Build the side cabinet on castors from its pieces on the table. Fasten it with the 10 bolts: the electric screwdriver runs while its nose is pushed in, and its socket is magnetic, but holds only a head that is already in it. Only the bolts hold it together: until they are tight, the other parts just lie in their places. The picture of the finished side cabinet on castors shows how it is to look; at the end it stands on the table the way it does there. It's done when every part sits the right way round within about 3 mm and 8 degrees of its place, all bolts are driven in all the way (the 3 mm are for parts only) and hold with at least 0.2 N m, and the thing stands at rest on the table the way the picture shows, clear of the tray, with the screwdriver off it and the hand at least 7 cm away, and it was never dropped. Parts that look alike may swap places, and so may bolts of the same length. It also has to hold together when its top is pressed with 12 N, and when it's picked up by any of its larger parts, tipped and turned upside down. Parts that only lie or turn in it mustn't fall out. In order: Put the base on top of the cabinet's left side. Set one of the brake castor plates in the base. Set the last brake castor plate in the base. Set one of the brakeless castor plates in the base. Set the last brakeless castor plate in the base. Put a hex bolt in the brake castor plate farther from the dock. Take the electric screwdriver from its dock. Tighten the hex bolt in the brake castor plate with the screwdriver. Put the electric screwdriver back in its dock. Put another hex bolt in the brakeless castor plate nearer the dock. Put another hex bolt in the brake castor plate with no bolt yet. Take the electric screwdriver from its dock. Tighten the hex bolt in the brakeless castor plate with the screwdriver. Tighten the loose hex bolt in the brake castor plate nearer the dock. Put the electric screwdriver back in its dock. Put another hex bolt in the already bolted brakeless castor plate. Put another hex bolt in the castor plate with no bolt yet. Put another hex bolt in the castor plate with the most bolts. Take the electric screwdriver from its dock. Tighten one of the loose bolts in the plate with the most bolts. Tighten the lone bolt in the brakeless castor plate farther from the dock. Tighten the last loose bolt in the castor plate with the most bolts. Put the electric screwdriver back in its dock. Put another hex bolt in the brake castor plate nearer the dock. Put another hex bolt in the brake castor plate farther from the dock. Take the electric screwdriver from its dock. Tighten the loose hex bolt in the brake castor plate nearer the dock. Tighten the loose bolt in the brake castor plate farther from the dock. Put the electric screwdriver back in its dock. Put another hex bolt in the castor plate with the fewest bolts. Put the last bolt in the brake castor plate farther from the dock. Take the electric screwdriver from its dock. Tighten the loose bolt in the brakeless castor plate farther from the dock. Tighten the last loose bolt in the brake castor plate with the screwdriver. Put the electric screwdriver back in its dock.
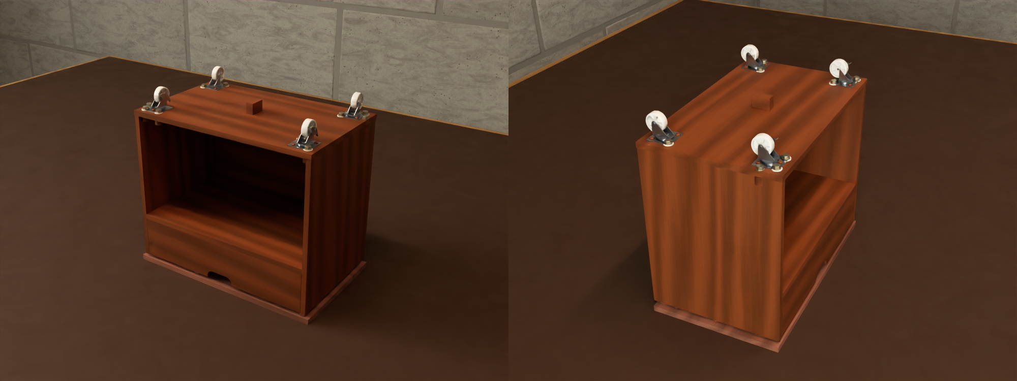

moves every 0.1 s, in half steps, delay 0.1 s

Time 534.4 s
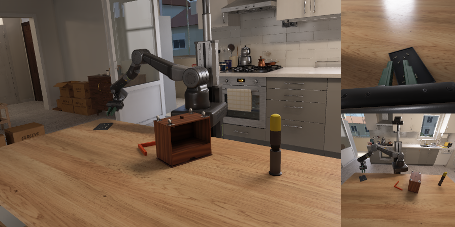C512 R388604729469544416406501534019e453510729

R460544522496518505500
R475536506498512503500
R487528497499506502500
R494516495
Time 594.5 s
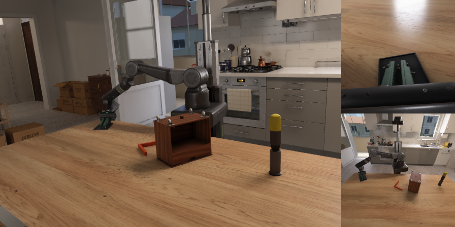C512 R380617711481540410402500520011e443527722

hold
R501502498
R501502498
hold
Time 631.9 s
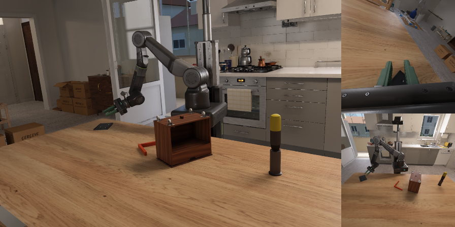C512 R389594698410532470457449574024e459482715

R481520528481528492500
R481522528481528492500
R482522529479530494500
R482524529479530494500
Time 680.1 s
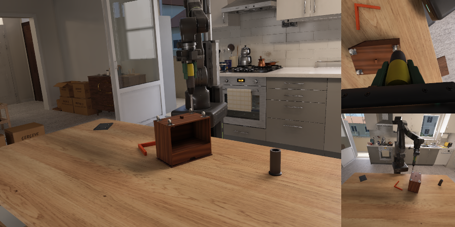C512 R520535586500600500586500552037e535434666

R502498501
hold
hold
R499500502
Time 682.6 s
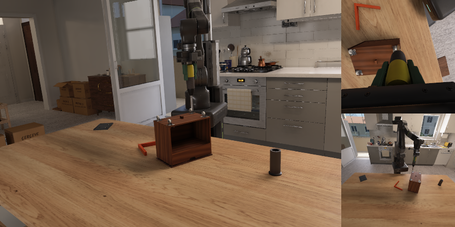C512 R520536586500600500586500552037e535434666

hold
R500504500
hold
hold
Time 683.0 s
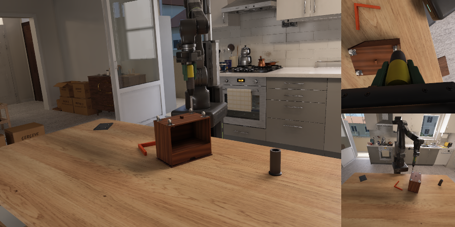C512 R519536586500600500586500552037e535434665

R499504502
hold
R500504500
R500504500
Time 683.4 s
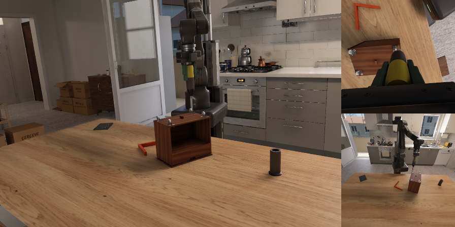C512 R519536586500600500586500552037e535434665

hold
hold
hold
R500504500
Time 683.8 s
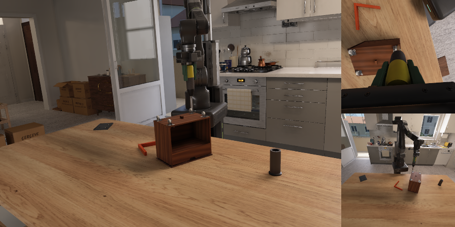C512 R519536586500600500586500552037e535434665

hold
hold
hold
hold
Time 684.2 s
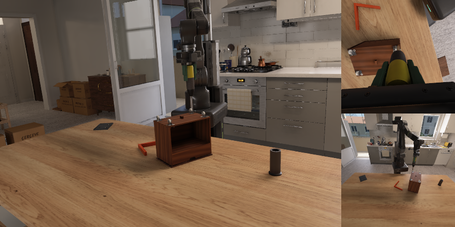C512 R519537586500600500586500552037e535434665

R499504502
hold
hold
hold
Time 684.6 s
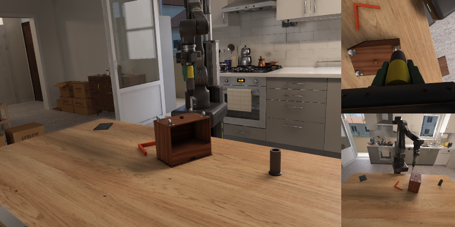C512 R519537586500600500586500552037e535434665

hold
hold
hold
R500504500
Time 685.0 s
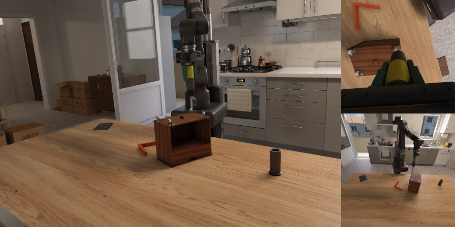C512 R519537586500600500586500552037e535434665

hold
hold
hold
hold
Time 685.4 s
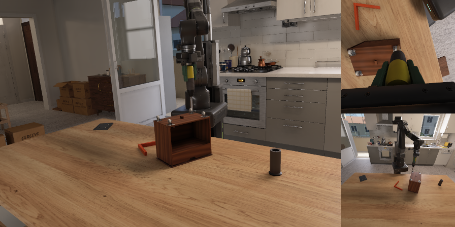C512 R519537586500600500586500552037e535434665

R499504502
hold
R502504501
hold
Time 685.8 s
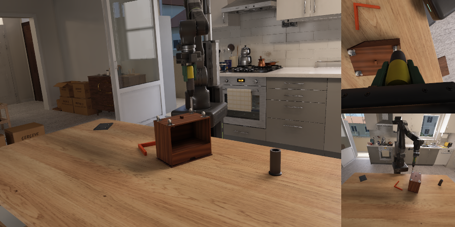C512 R519537586500600500586500552037e535434665

hold
R499504502
hold
hold
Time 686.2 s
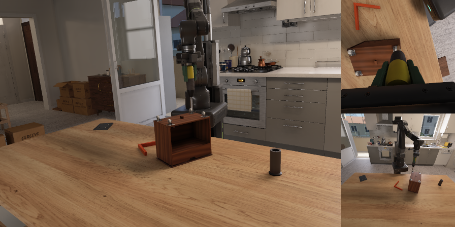C512 R519537586500600500586500552037e535434665

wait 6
R500502500
R500500500
R500498500500498500500
R499496502500494500500
R499496502500492500500
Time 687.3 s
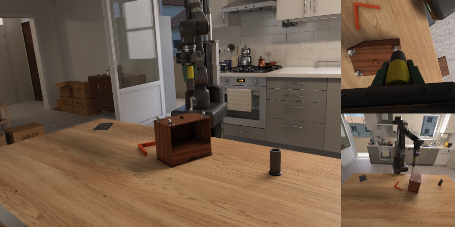C512 R519537586500600500585500552037e535434665

R500496500500494500500
R500496500
hold
hold
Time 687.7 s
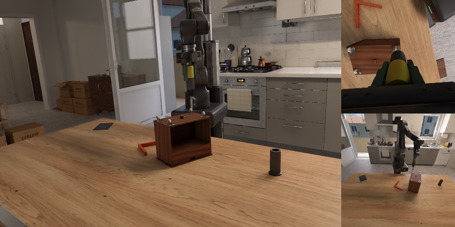C512 R519537586500600500583500556037e535434665

R499494502
hold
hold
hold
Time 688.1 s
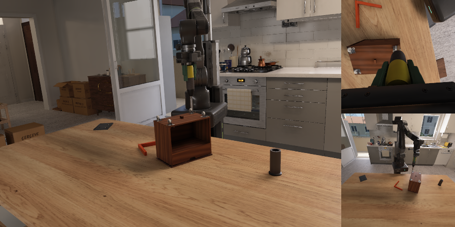C512 R519537586500600500583500556037e535434665

R502494501
hold
R500494500
hold
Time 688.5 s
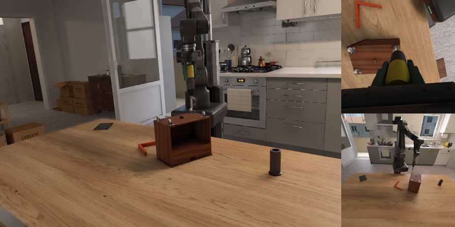C512 R520536586500600500583500556037e535434666

R499496502
R499494502
hold
R500496500
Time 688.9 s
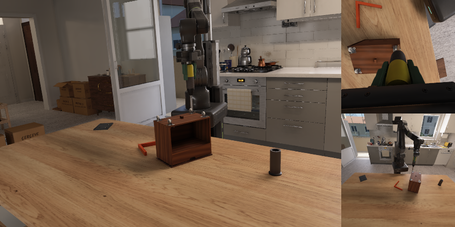C512 R519535586500600500583500556037e535434666

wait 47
R502494501
R502482501
R497468500
R483458489
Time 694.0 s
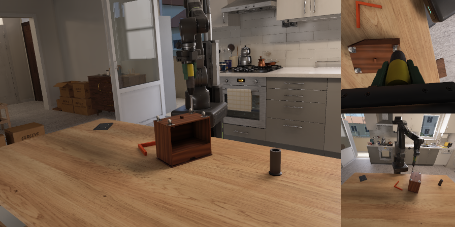C512 R520534586500600500583500556037e535434667

R466452471
R449462455500502500500
R433476446500504500500
R427488441
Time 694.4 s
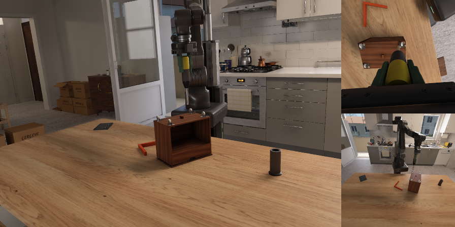C512 R513525581500600500583500555037e534434663

R427494441500502500500
R429498442499504502500
R429502445
R437504451499502502500
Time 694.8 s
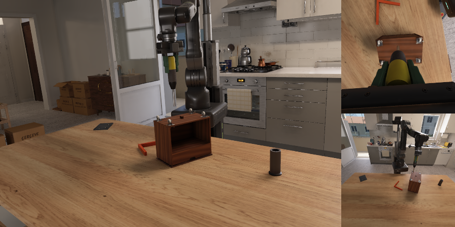C512 R497524567501600500585499553037e530436647

R446506456500502500500
R457510464
R467512474
R478512486499502502500
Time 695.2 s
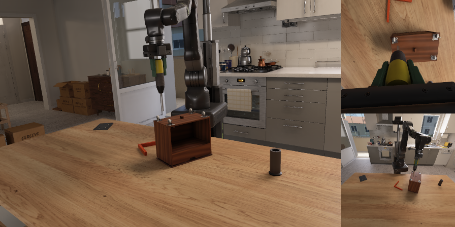C512 R484527557501600501585499552037e525440634

R489510494
R498506499
hold
hold
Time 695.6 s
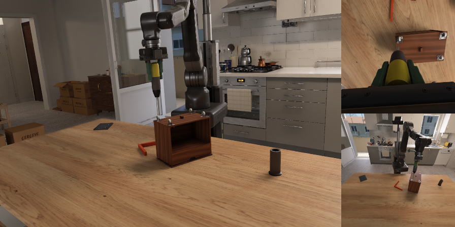C512 R481530554500600500586500551037e523441631

R500496503
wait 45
R499496504
R499496507
R498498509
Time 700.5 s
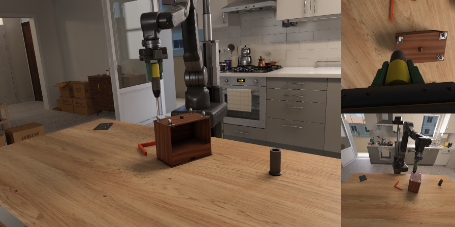C512 R481530555500600500586500551037e523441631

R497498510
R496498512
R497498510
R498502509
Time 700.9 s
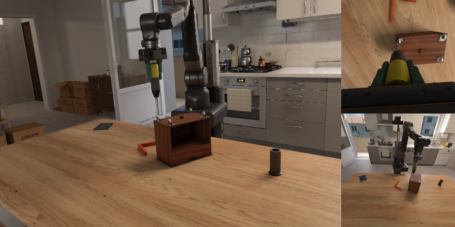C512 R480530557500600500586500551037e523441632

R499504504
R500506503
R500506503
R502506504
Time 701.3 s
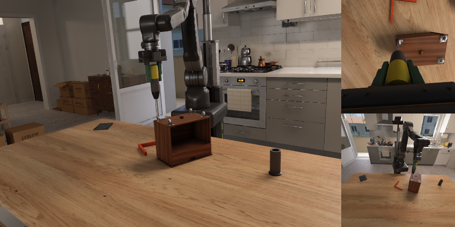C512 R480532557500600500586500551037e523441632

R503504502
R502502501
R500502503
R500500503
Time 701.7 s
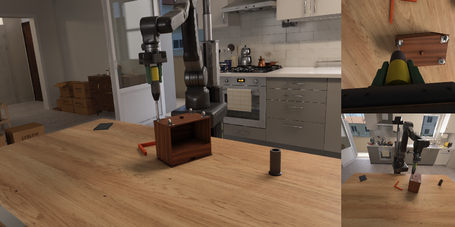C512 R480534557500600500586500551037e523441631

R502498501
R502498501
R500500503
hold
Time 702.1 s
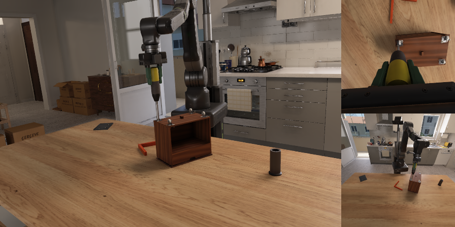C512 R480534557500600500586500551037e523441631

hold
R502496501
R502498501
hold
hold
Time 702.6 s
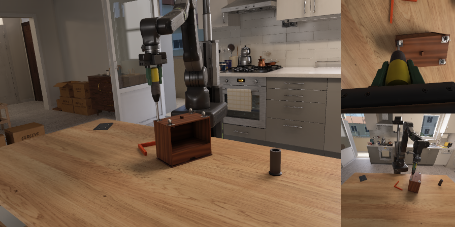C512 R480535557500600500586500551037e523441631

R500498503
hold
R503498502
hold
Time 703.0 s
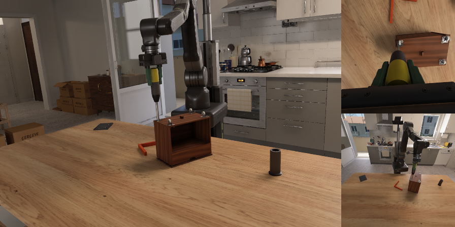C512 R480535557500600500586500551037e522441631

hold
hold
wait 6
R503500502
R500502503
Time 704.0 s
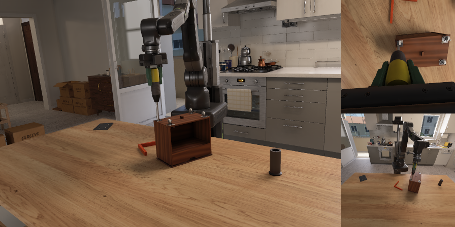C512 R480535557499600500586500551037e523441631

R500504503
hold
R500504503
hold
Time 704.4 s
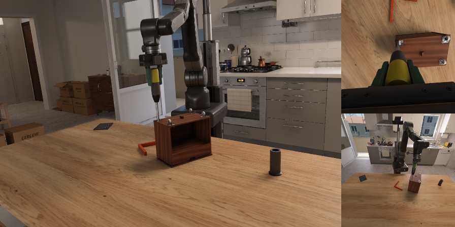C512 R480535557500600500586500551037e523441631

R499502502
hold
R500502503
R500504503
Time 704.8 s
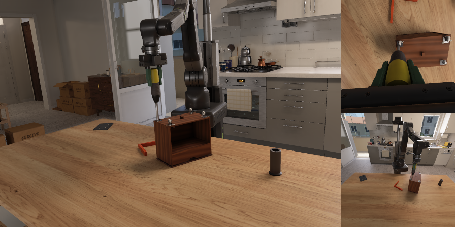C512 R479536557500600500586500551037e522441630

hold
hold
hold
R502504501
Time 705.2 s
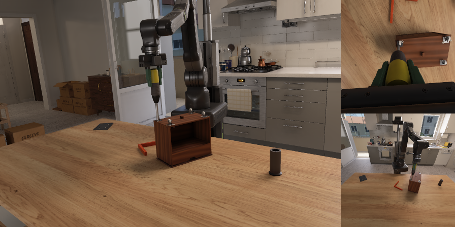C512 R479536557500600500586500551037e522441630

hold
hold
hold
R500504503
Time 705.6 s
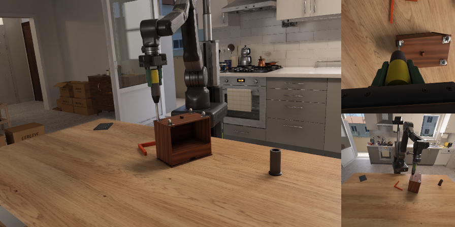C512 R479536557500600500586500551037e522441630

hold
hold
hold
hold
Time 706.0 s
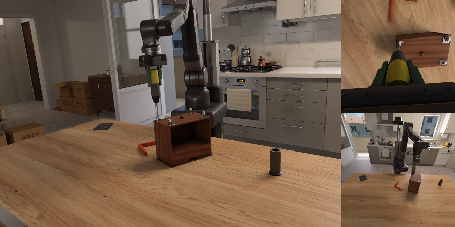C512 R479536557500600500586500551037e522441630

hold
hold
R500504503
hold
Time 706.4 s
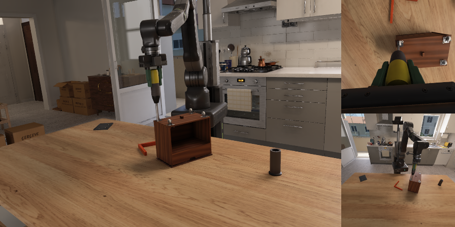C512 R479536557500600500586500551037e522441630

hold
hold
hold
R502504501
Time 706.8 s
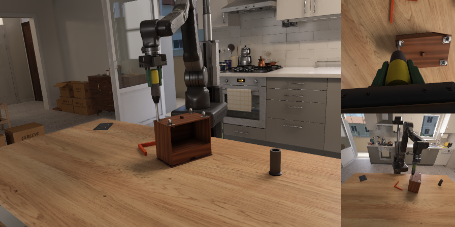C512 R479537557500600500586500551037e522441630

hold
hold
hold
hold
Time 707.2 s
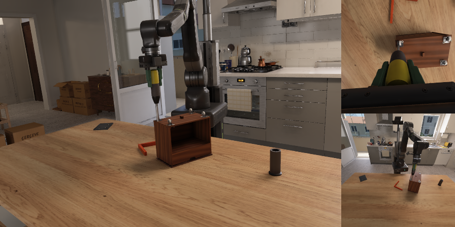C512 R479537557500600500586500551037e522441630

hold
R500504503
hold
hold
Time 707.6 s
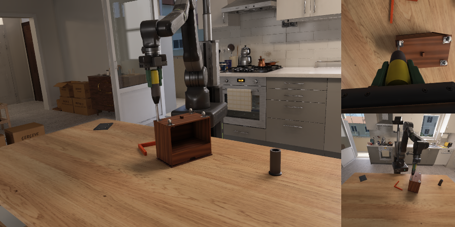C512 R479537557500600500586500551037e522441630

hold
hold
R502504501
hold
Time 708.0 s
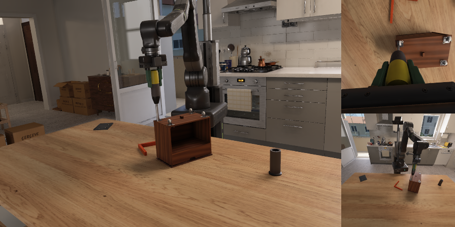C512 R479537557500600500586500551037e522441630

hold
R500504503
hold
hold
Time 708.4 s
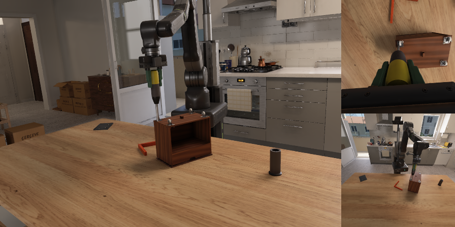C512 R479537557500600500585500552037e522441630

hold
hold
hold
R500504503
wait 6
R502502501
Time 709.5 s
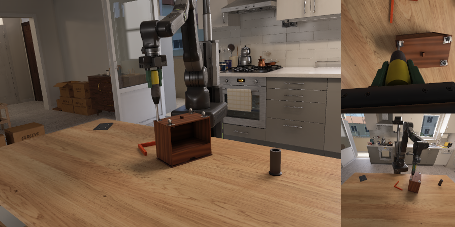C512 R479537557500600500586500551037e522441630

R502500501
R500498503500496500500
R500496503500492500500
R500496503501492498500
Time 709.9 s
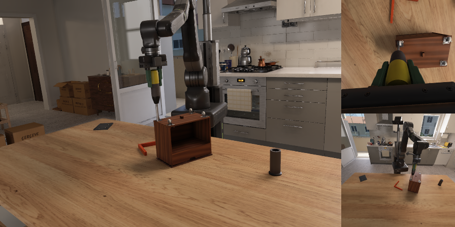C512 R479537557500600500585500553037e522441630

hold
R502496501500498500500
R503496502500498500500
hold
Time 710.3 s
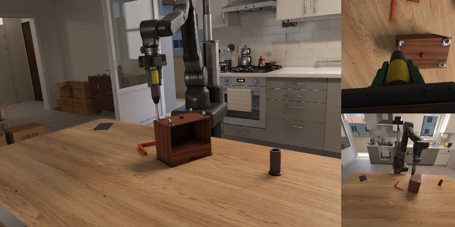C512 R479537557500600500583500556037e522441630

R500494503
hold
hold
hold
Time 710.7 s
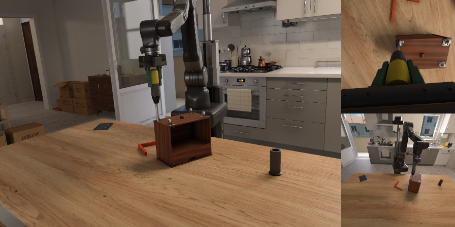C512 R479537557500600500583500556037e522441630

hold
R502492501
hold
R500492503
hold
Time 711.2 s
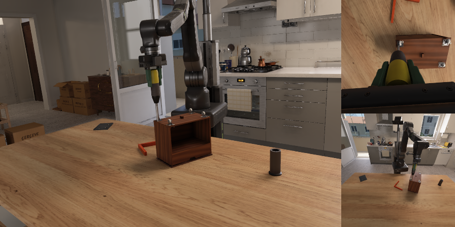C512 R479536557500600500583500556037e522441630

R500494503
R502492501
hold
hold
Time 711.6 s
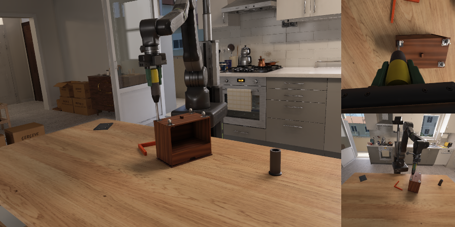C512 R479535557500600500583500556037e522441630

hold
hold
hold
hold
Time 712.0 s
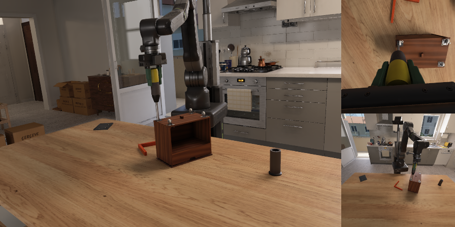C512 R479535557500600500583500556037e522441630

hold
hold
hold
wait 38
R500486503
